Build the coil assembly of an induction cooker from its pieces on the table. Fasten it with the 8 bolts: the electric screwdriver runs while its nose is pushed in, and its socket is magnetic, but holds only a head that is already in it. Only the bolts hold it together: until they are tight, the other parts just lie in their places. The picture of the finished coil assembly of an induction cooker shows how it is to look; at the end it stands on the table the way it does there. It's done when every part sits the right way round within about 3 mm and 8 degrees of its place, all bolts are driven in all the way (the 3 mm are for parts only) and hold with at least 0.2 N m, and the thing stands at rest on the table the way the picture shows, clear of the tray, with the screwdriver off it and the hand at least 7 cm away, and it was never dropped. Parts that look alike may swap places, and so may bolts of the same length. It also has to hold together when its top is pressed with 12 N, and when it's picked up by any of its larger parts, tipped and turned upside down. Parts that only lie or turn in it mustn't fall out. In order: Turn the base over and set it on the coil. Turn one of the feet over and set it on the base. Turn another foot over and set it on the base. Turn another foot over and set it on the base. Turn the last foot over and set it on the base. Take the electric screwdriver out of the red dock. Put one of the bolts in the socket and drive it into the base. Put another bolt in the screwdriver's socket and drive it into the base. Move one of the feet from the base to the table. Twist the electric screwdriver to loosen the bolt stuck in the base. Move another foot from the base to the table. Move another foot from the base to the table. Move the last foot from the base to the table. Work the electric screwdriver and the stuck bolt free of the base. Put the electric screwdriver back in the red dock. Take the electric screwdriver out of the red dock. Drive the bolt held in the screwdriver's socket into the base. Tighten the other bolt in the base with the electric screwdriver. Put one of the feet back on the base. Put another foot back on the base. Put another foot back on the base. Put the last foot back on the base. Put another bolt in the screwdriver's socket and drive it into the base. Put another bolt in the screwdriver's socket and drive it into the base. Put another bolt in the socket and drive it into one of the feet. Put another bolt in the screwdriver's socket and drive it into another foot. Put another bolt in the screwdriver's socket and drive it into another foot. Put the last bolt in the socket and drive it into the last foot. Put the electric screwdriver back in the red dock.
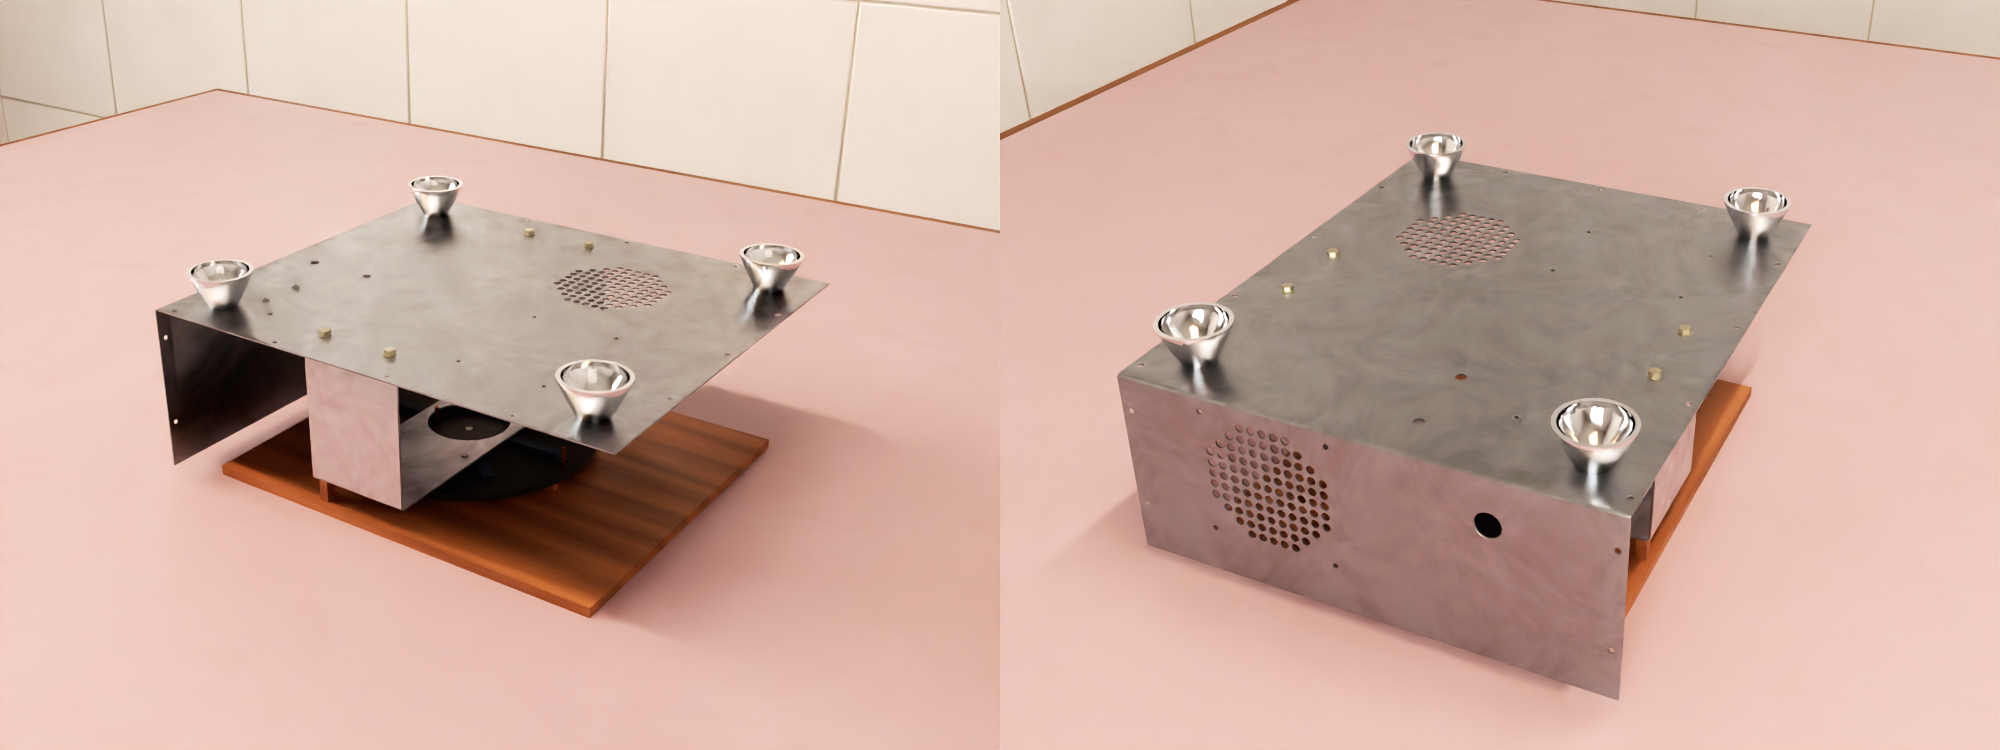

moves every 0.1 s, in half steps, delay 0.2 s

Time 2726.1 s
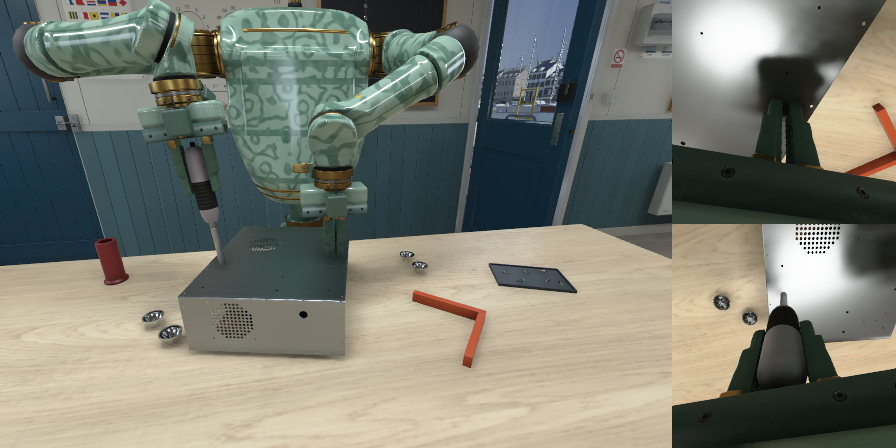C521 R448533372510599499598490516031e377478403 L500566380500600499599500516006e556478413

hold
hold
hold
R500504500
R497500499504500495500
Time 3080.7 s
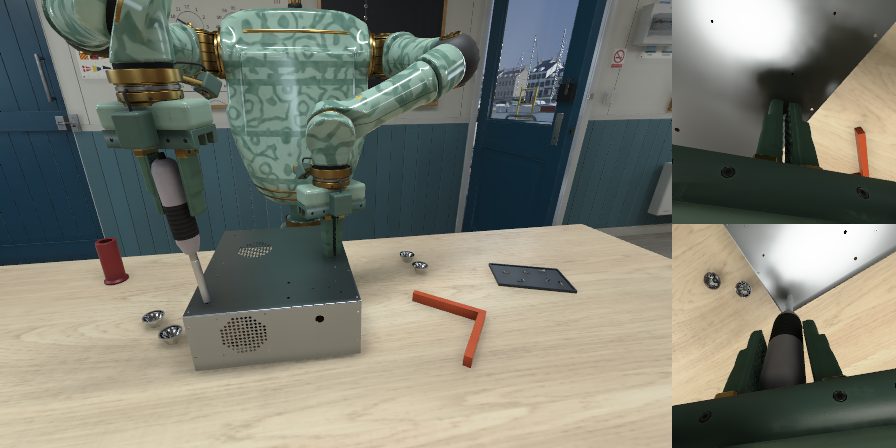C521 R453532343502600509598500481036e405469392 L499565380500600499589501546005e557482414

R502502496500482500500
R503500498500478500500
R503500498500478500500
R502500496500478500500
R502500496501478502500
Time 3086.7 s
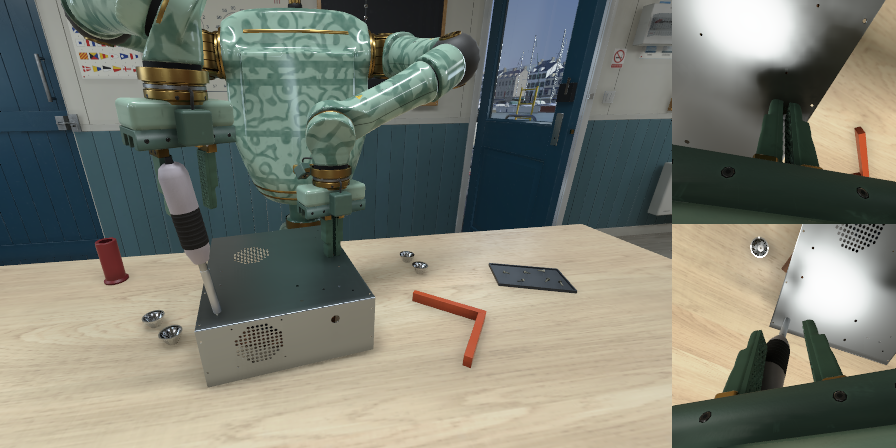C521 R456532344493600506566500575036e410465392 L499565380500600499589501546005e557482414

R502502499500488500500
R500502500501482502500
R502502499503478501500
R504502500502476499500
R503502501500478500500
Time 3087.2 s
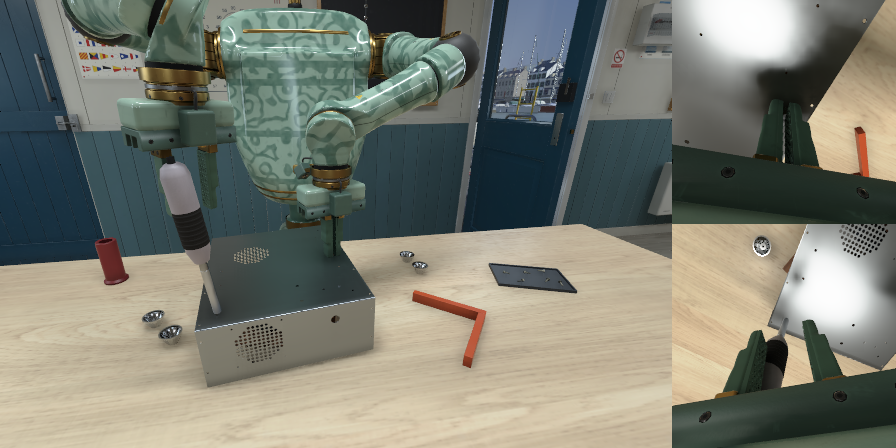C521 R456532344492600505556500583036e411465392 L499565380500600499589501546005e557482414

R502502499500478500500
R502502499500478500500
R503502501500478500500
hold
R500500500500496500500
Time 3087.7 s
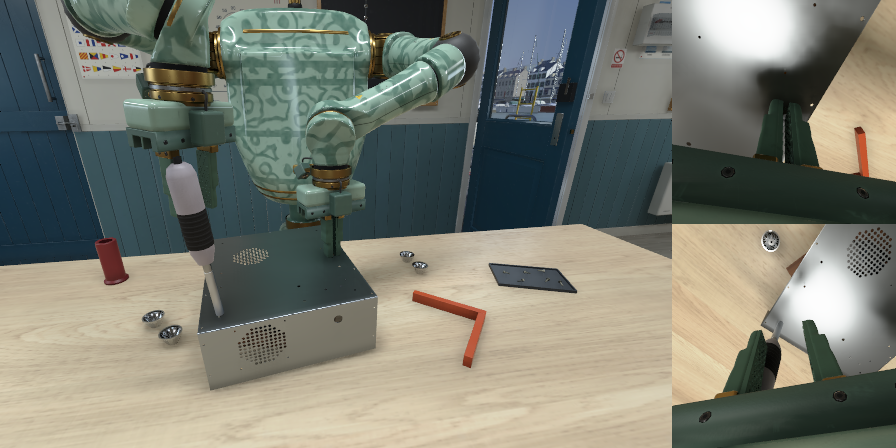C521 R457532345491600503539500592036e410464392 L499565380500600499589500547005e557482414

R499500498
hold
hold
hold
hold
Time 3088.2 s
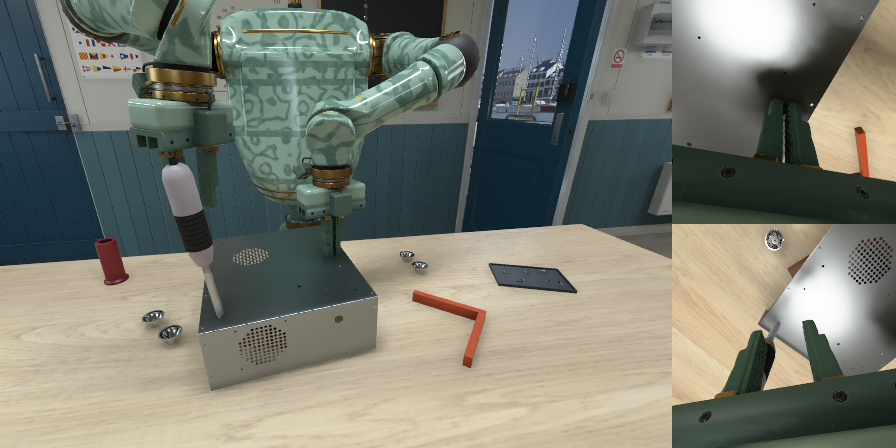C521 R457532345491600503535500594036e410464392 L499565380500600499589501546005e557482414

hold
hold
hold
hold
R501502497500494500500
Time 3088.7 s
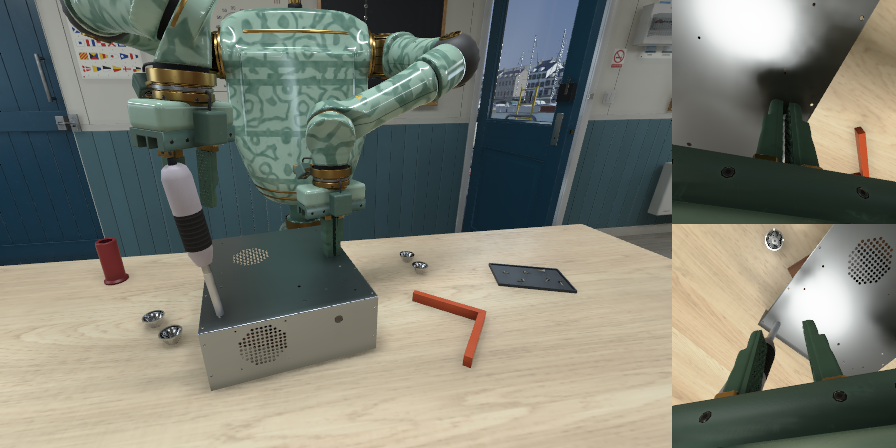C521 R457532345491600503535500594036e410464392 L499565380500600499589501546005e557482414

R502502499502486499500
R502500499503480501500
R502500499501478502500
R503500501500478500500
R501500502500478500500
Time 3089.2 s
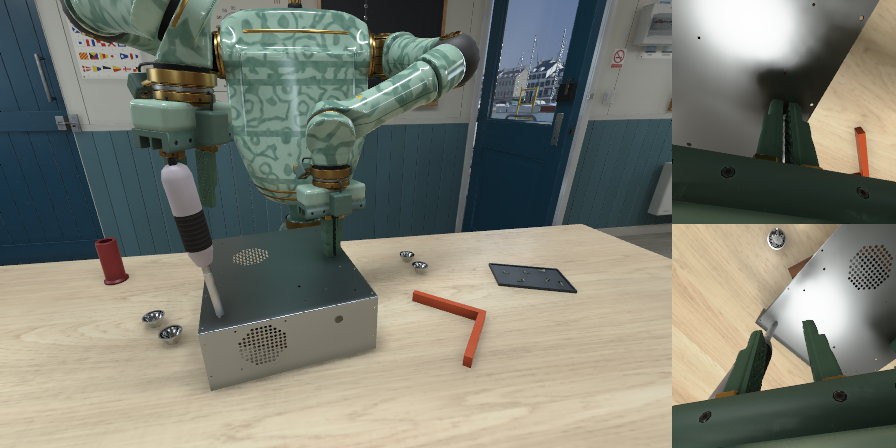C521 R457532345491600502522500597036e410464392 L499565380500600499589501546005e557482414

R500500500500478500500
R500502500500478500500
R500502500500484500500
R499500498500492500500
R499500498
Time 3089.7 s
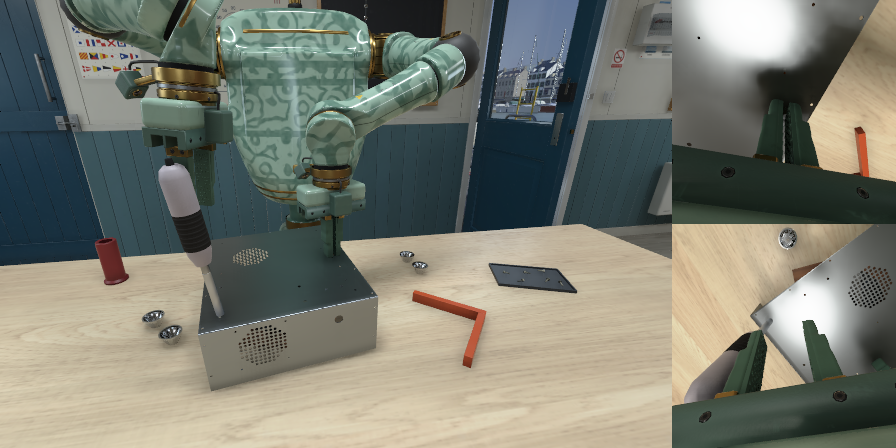C521 R457532346491600500504500600036e409463392 L499565380500600499589501546005e557482414

hold
hold
hold
hold
hold
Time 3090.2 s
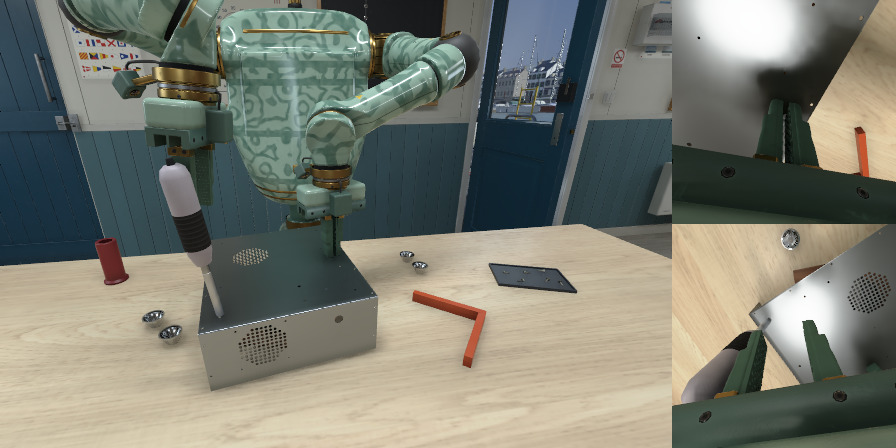C521 R457532346491600500502500600036e408463392 L499565380500600499589501546005e557482414

hold
hold
hold
hold
hold
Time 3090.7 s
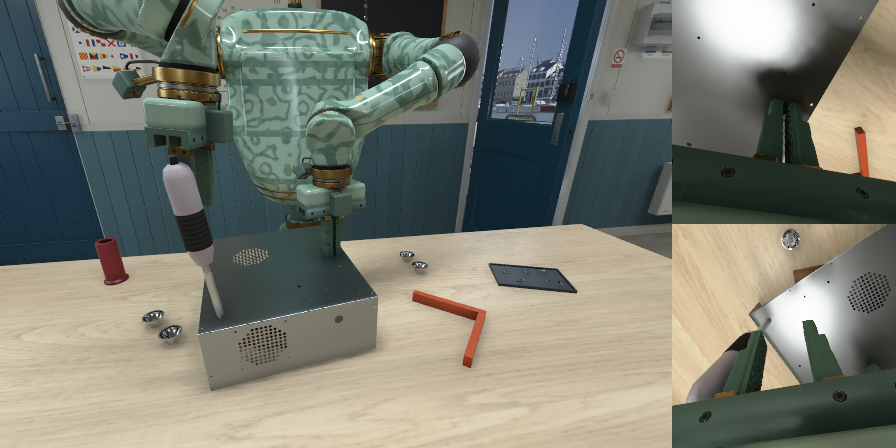C521 R457532346491600500502500600036e408463392 L499565380500600499589501546005e557482414

hold
R502502499502492499500
R500502500502482499500
R498502501500478500500
R499500503500478500500
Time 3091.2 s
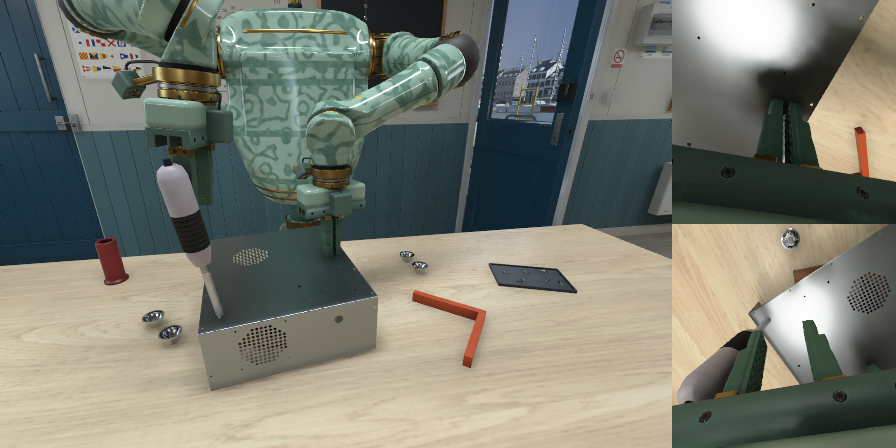C521 R457532346491600500497500600036e408463392 L499565380500600499589501546005e557482414

R501498502500478500500
R500500500500476500500
R497502499500476500500
R497502499500478500500
hold
